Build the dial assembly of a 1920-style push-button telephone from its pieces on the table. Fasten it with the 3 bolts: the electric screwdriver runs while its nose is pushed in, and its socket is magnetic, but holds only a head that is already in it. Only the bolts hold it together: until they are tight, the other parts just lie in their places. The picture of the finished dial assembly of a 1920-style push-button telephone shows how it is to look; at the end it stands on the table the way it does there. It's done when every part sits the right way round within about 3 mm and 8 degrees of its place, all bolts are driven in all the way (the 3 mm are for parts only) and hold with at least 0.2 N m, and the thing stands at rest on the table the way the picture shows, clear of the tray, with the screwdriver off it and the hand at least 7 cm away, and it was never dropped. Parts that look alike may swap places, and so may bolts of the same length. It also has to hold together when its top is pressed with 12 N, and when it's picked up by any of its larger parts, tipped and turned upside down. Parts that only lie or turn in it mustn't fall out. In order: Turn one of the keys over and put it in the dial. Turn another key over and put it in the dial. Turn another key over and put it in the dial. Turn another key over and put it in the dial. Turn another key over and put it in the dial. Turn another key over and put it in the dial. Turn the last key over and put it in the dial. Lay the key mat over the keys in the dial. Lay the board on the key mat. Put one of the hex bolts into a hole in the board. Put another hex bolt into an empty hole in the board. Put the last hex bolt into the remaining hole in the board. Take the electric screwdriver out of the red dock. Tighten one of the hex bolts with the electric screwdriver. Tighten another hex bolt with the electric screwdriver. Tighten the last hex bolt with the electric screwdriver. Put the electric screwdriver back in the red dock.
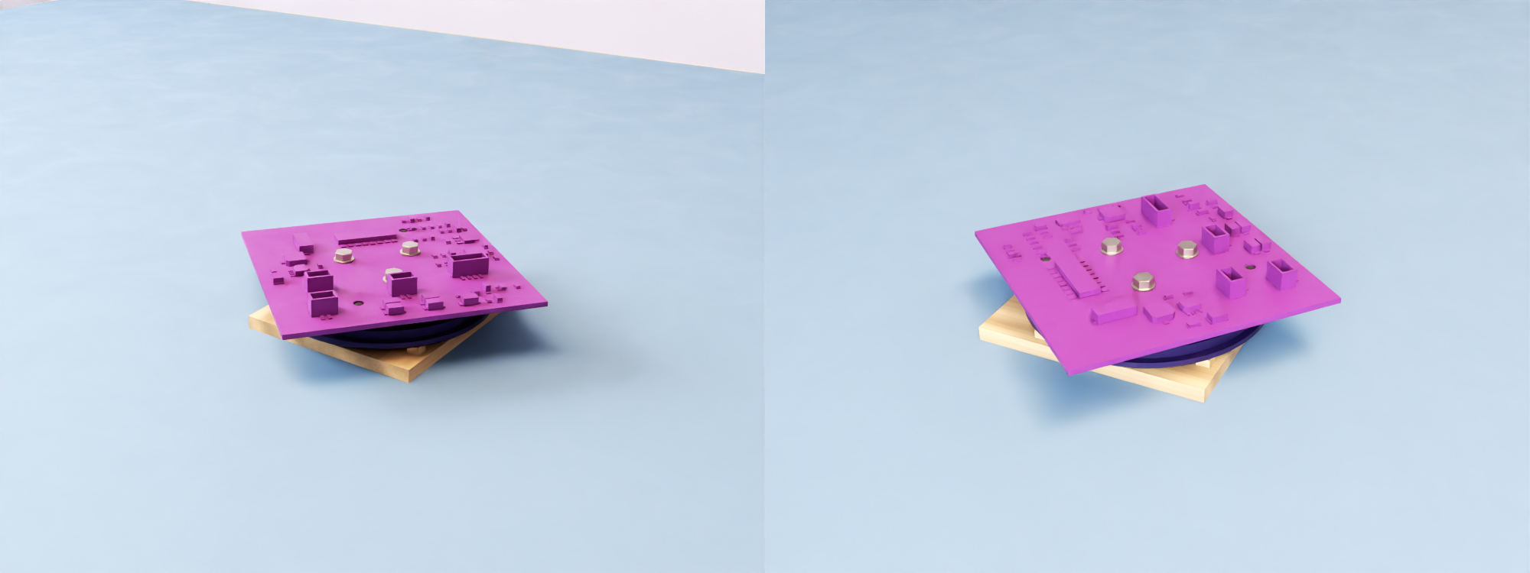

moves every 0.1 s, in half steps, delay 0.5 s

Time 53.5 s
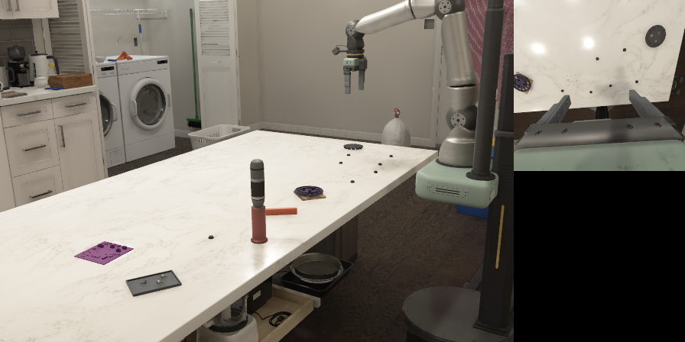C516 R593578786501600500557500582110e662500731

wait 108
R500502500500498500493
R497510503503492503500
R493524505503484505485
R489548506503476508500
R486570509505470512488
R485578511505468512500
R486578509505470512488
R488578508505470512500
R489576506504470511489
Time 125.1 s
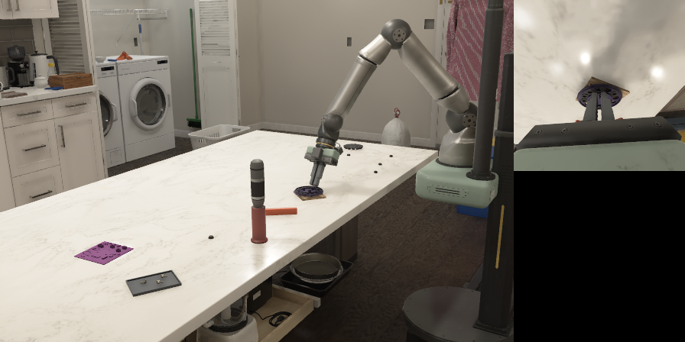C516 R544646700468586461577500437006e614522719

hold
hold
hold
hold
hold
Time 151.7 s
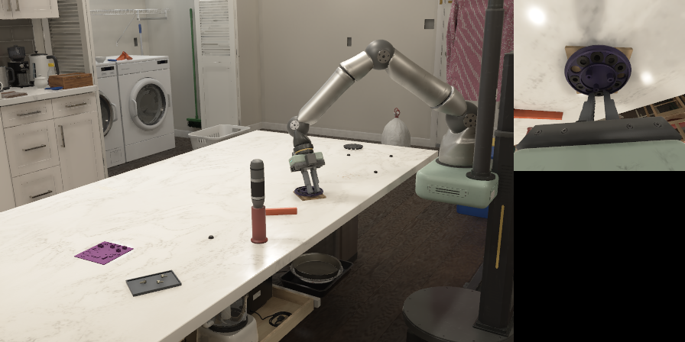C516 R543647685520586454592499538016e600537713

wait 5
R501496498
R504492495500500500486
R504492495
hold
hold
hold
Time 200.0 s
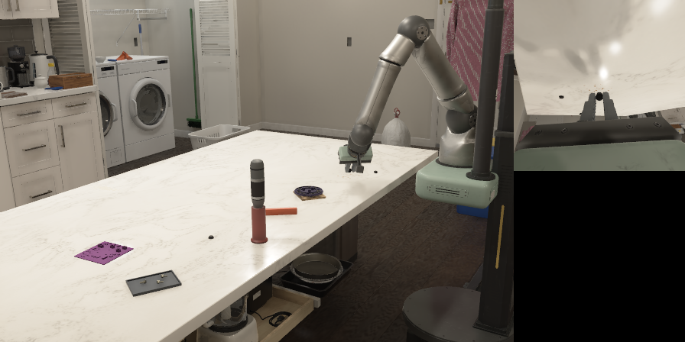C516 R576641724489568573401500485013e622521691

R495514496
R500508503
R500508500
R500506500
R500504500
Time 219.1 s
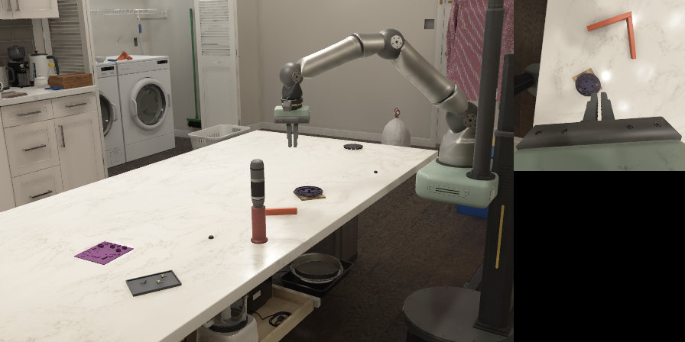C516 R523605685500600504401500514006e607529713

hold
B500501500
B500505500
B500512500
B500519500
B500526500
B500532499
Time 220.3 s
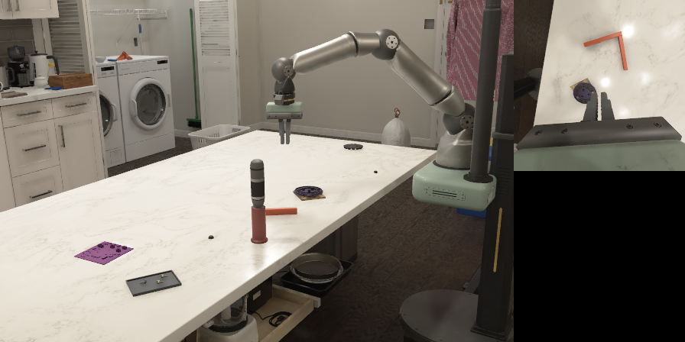C516 R515603675500600501401500514006e600529704

B499562499
B499565499
B500567500
R497502500 B500568500
B500570499
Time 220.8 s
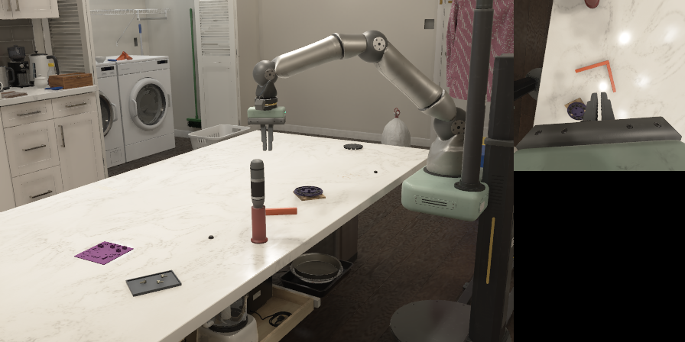C516 R499603653500600501401500515006e584529681

B499570499
R500500500 B499570499
B500570499
B500568499
B499566499
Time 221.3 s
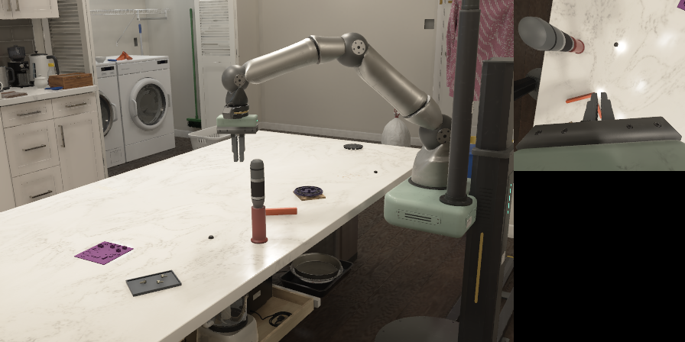C516 R477603622500600501401500515006e562529651

B499563499
B500559500
B499555500
B499551499
B500547499
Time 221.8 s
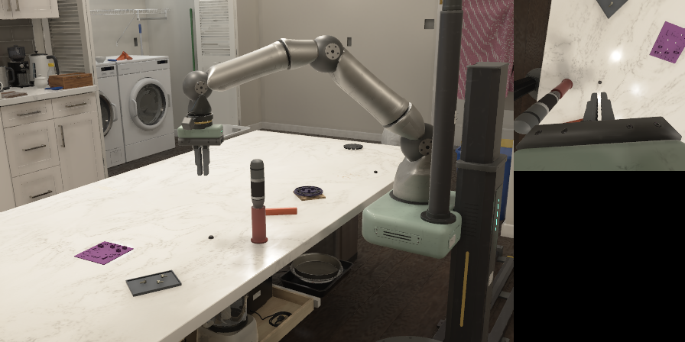C516 R455603591500600501401500515006e540529619

B500541500
B499535500
B499528500
B500522500
B500516500
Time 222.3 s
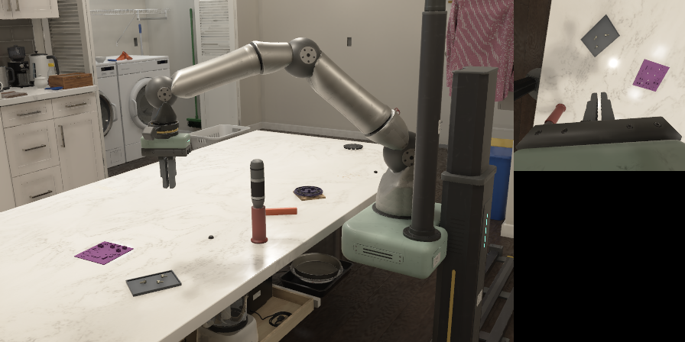C516 R437603567500600501401500515006e523529595

B500509499
hold
hold
hold
hold
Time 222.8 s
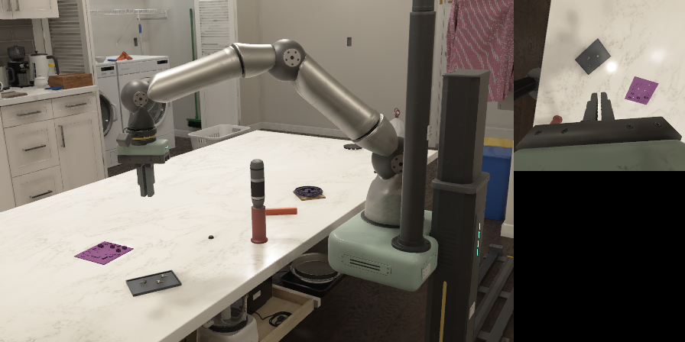C516 R429603555500600501401500515006e514529583

hold
hold
hold
hold
hold
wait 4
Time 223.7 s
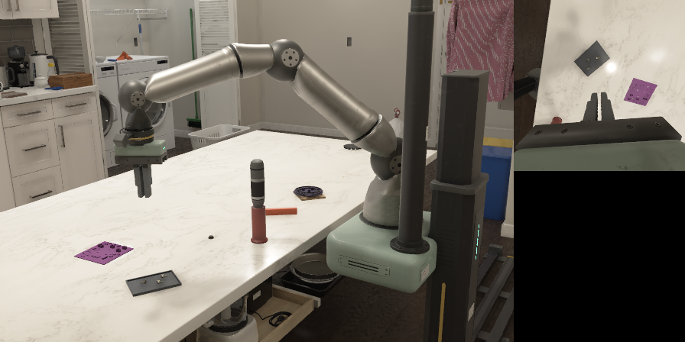C516 R429603554500600501401500516006e514529582

R505498507500502500500
R514492523500504500500
R528490544497508500500
R542496564497512500500
R550502579497516500500
R554504584496516502500
R554506584496516502503
R553508582497516500500
R549510580497516500500
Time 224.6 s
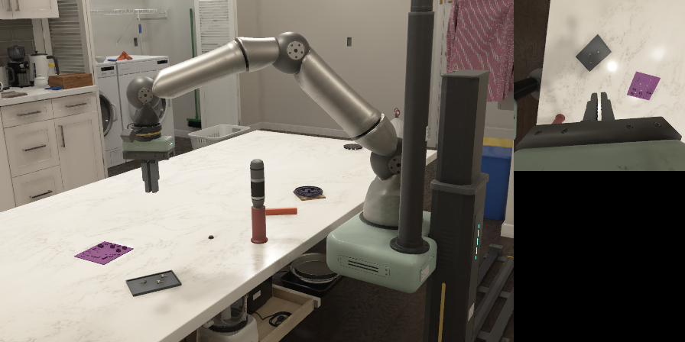C516 R435602563500600500402500522006e520522587

R551510582497516500500
R552508583497516500500
R552508583497516500500
R553510582497516500506
R553512582497516500500
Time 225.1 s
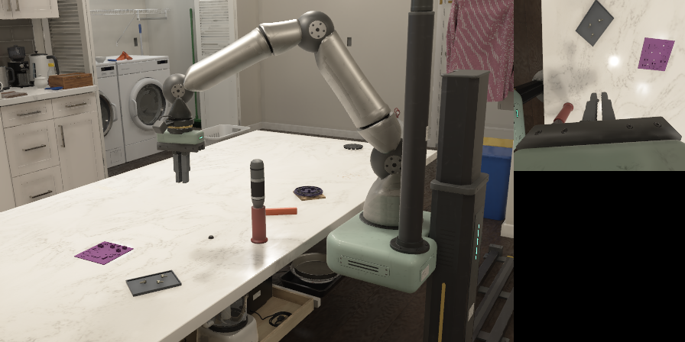C516 R450604586498600496407499537007e536512596

R553510582496516502500
R553510582496516502497
R555510580499516502500
R553508579499514502500
R553508579497516500500
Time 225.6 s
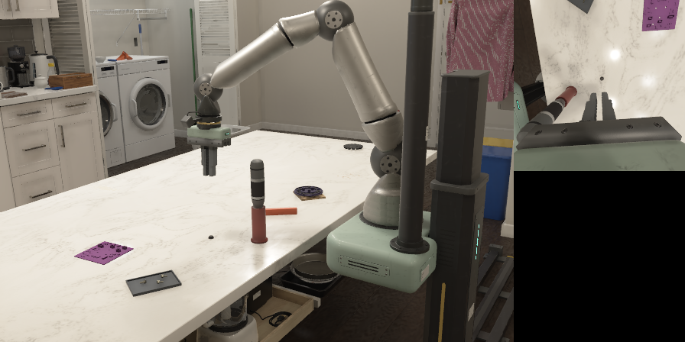C516 R466607609496600494414500551013e548506602

R556508579497516500500
R560510577497516503500
R560510580497516503505
R559512578499516502503
R559514576499516502500
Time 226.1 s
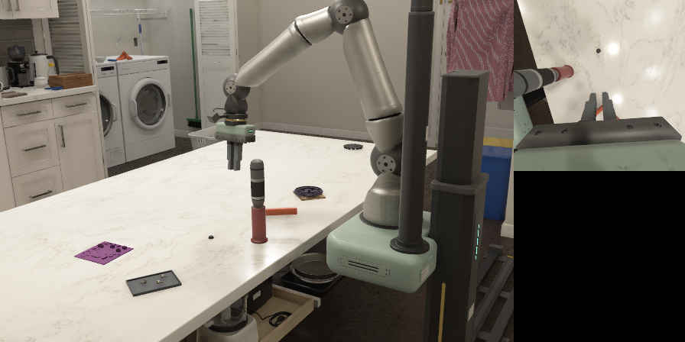C516 R481609631493599492423500564010e557504605

R562512575497516503500
R562510575497516503500
R562510575499516502500
R563510574499516502500
R563512574497516503506
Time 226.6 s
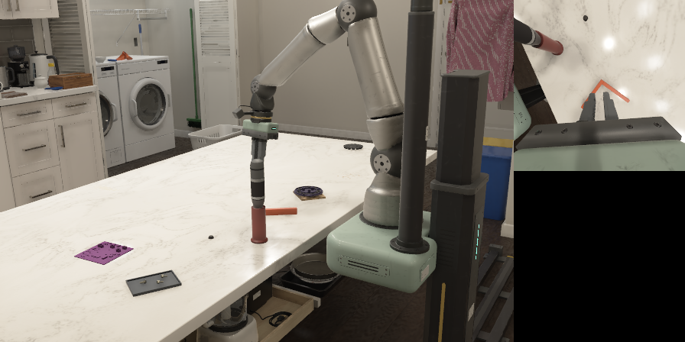C516 R499612652489599491434500575013e562503609

R566512574500516503500
R566512574500516503497
R567510572497516503500
R567510572497518503500
R567512569500516503500
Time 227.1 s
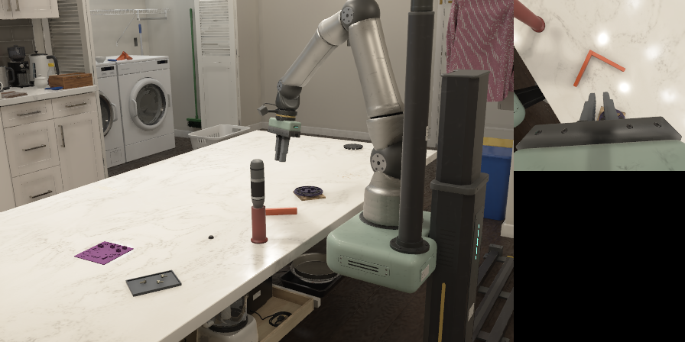C516 R517615673485598490446500584020e565505617

R567512567500516503500
R567510567499516502500e505518539
R568510565497516503505
R568510565499516504500
R571510568500518503500
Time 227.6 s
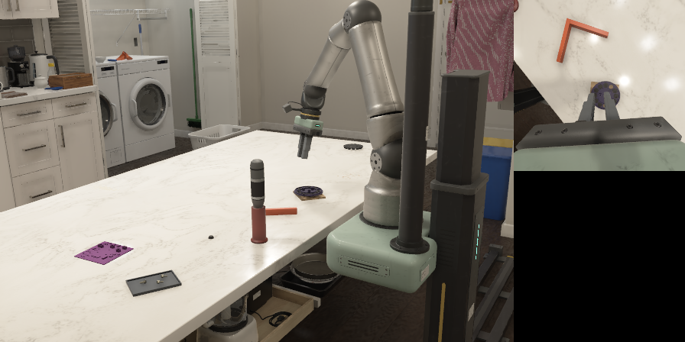C516 R536618692480598492460500592017e569508627

R569512566500516503500
R569512564500516503500
R572510563500516503500
R571512565500516503500
R571518565500516506500
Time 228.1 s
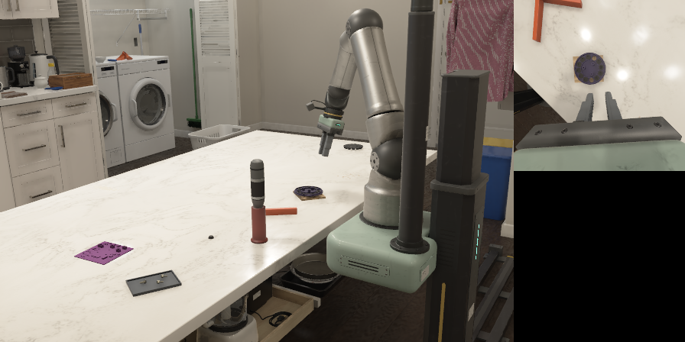C516 R556621711476597494475500597022e573514639

R571520562500516506500
R571518562500518503500
R569518564500518503504
R572520563500516503500
R571526562502516504500e533560545
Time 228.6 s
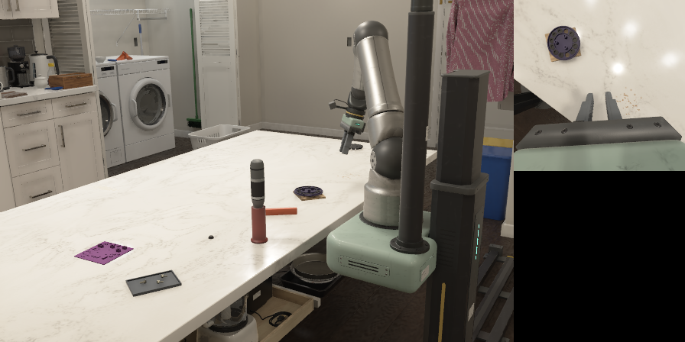C516 R576625728472596497490500600022e581523652

R568530562502516504500
R560536558502514501500
R553544549502512501500
R536548534502508501503
R518546516502504501500
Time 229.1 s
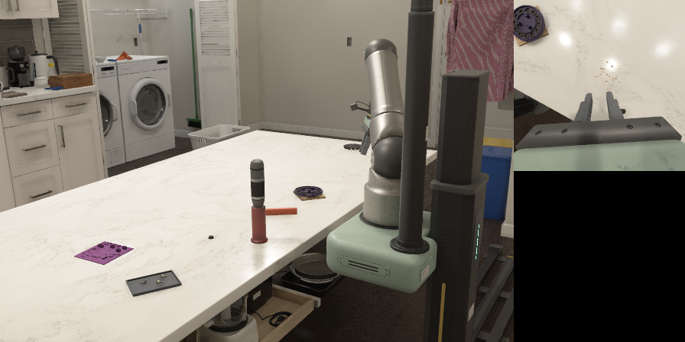C516 R597631745468595502506500600026e591538665

R505534504502502501495
hold
hold
hold
hold
